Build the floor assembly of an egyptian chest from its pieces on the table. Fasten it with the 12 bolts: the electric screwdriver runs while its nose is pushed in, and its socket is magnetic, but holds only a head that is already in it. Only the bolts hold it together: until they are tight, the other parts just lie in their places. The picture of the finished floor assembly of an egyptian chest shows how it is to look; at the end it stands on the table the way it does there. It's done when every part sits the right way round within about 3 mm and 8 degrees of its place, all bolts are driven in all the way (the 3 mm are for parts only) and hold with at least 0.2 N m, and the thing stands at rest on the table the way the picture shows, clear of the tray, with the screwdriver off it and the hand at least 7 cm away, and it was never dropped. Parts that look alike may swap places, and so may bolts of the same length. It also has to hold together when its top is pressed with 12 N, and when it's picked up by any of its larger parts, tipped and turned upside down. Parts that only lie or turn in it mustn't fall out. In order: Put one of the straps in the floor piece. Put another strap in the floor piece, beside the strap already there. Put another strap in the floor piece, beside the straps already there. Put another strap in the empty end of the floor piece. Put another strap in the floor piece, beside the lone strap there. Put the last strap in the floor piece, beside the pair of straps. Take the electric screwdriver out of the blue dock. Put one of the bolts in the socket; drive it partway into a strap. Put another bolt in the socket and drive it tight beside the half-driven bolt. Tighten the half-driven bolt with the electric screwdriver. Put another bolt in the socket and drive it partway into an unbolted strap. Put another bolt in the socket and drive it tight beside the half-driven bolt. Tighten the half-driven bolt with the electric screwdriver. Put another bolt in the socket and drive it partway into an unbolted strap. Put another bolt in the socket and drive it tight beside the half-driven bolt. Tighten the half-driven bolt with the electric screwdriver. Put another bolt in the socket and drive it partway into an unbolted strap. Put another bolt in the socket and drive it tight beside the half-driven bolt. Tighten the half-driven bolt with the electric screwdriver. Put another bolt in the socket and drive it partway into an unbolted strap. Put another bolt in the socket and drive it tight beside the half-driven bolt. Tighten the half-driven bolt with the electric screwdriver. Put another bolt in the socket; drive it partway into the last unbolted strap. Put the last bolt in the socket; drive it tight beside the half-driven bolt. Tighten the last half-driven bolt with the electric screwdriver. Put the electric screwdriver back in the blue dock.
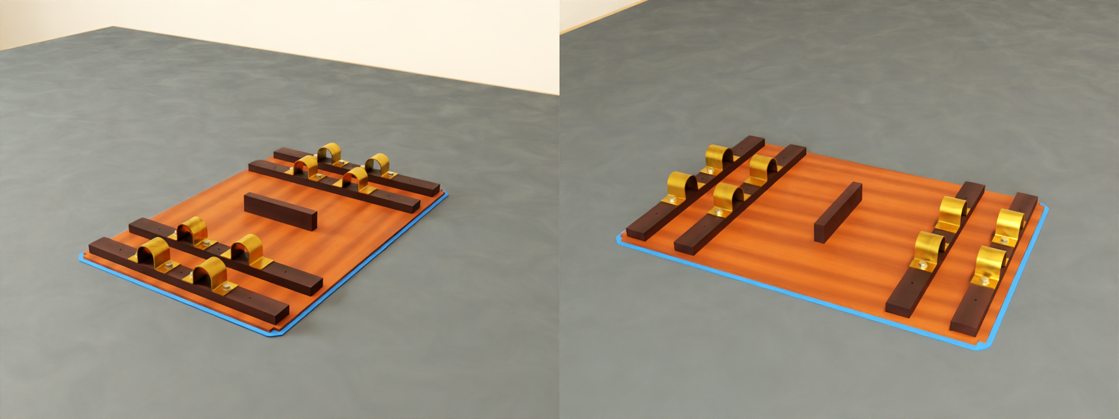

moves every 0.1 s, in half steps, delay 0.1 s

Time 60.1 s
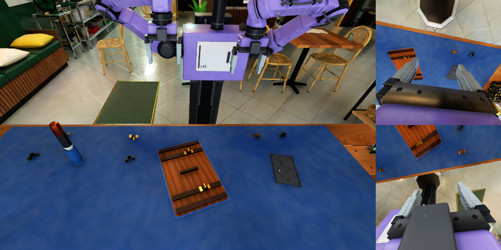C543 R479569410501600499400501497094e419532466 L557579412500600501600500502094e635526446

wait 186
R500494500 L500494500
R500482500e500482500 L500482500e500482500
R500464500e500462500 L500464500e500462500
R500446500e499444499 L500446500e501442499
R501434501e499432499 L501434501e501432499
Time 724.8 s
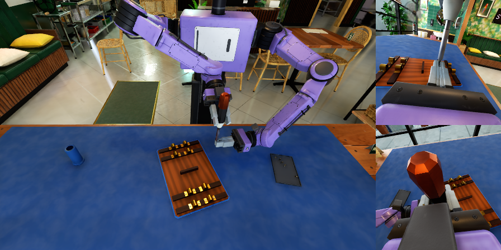C543 R532604363516550415402500482035e452533418 L530636369401499483483501599003e635577414

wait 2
L500500503500500500490
hold
L500498503
L500496500
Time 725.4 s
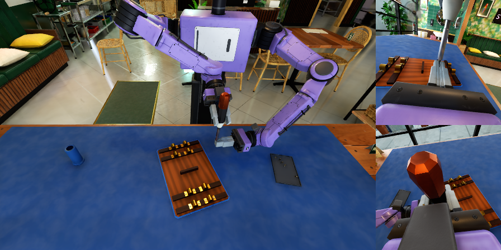C543 R532604363516550415402500482035e452533418 L530636369401499483483500599002e635577414

L500494500
L500492500
L501492501
L500490500
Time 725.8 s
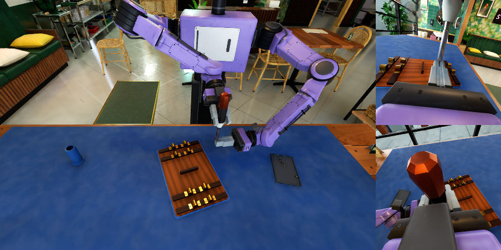C543 R532604363516550415402500482035e452533418 L530635369401499483483500599002e636577414

L500488500
L499486501
L499486501
L499486501
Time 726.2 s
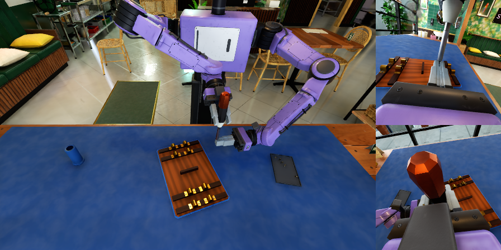C543 R532603363516550415402500482035e452533418 L530634369401500483483500599002e636576414

hold
hold
hold
L499494501
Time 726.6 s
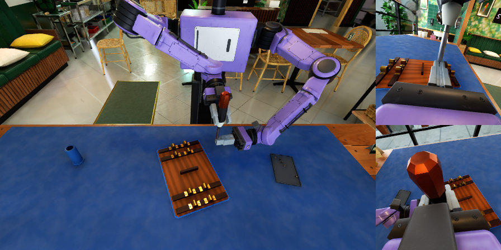C543 R532603363516550415402500482035e452533419 L530633369401500483483500599002e636575414

hold
L499500501
L501506501
L501508501
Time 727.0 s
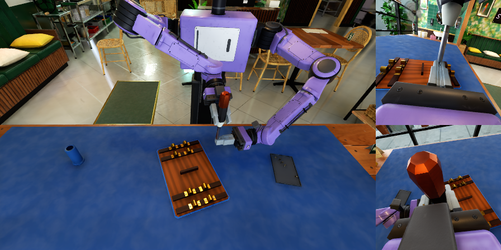C543 R532603363516550415402500482035e452533419 L530633369401500483483500599002e636576414

hold
hold
hold
hold
